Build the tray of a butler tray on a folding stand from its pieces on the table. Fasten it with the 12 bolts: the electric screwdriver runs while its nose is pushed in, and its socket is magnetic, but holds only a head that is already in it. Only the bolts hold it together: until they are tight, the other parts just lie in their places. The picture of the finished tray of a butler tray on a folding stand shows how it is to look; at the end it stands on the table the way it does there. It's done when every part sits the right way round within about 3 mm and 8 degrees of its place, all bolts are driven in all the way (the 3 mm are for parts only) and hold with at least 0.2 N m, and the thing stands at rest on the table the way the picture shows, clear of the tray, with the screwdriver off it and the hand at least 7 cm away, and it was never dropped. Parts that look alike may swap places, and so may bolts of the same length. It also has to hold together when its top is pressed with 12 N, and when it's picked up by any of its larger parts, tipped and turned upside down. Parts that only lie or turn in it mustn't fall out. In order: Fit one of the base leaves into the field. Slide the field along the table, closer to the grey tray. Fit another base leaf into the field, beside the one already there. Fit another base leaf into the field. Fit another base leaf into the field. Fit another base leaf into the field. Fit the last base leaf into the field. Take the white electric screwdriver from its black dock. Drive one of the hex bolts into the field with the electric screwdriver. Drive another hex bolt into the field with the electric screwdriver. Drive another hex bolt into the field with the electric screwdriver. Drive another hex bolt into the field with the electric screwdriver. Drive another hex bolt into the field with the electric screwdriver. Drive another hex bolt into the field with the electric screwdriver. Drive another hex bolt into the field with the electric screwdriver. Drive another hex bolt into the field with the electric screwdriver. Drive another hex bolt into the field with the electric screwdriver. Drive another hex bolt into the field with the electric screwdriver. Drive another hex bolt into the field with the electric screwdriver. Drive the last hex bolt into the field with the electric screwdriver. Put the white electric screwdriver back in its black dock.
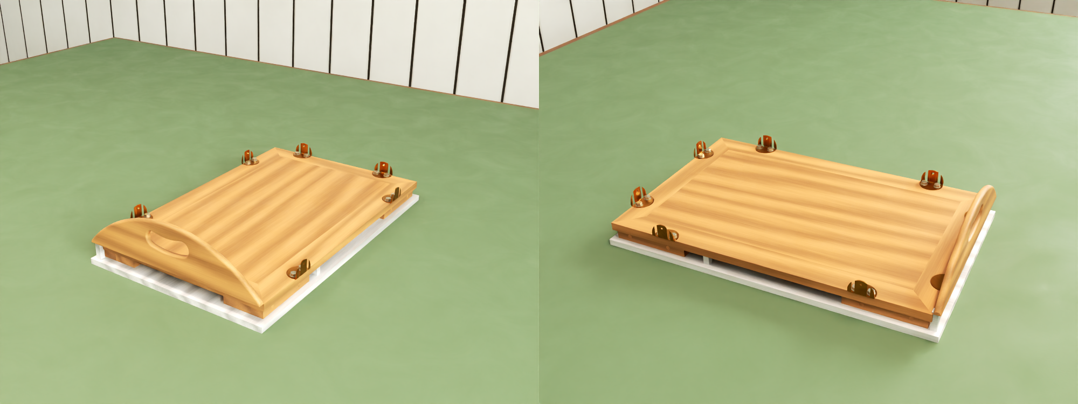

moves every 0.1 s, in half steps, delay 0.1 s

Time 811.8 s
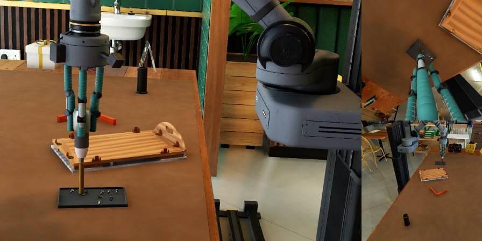C516 R451592542498600499488501599037e502488532

R497504494500518500500
R493504490500534500500e500512492
R489504483500554500500
R488504478500568500500
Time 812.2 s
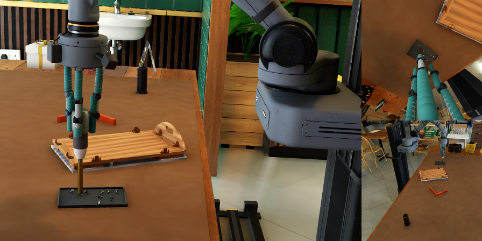C516 R450592541498600500506500600037e502489531

R488502476499578501500
R488504476499582501500
R487504474499582501500
R487504474499582501500
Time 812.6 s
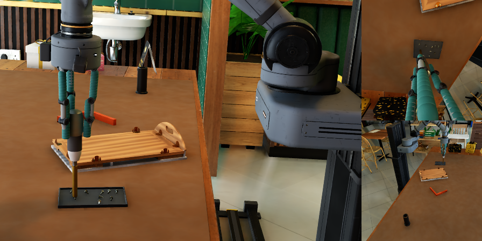C516 R448592537499600502560499580037e501491528

R487506474499584501500
R487506474499580501500
R487504474499570501500e496520484
R487504477499554501500
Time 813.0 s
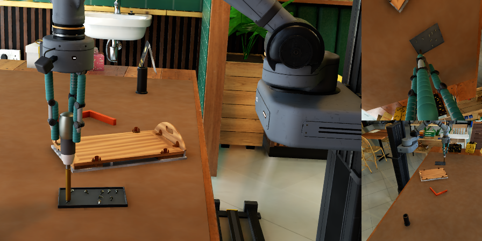C516 R445592531500600502595500532037e499494525

R491504481499534501500
R493504487499516501500
R495502491499506501500
R497502494
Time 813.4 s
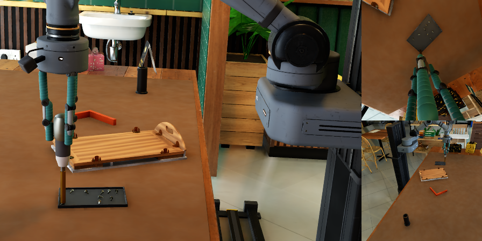C516 R443592528500600502599500511037e498496523

R497502497
R497500497
R500496497
R503492500497500503500
